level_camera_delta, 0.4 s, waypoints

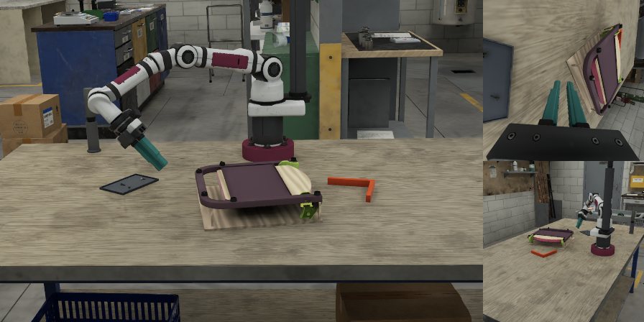R -242 553 1784, 67 74 -11, 65 -65 -41, 13. Camera 635, -1 29 96, 100 3 0

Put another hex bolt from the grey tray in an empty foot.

R468510515475461523500
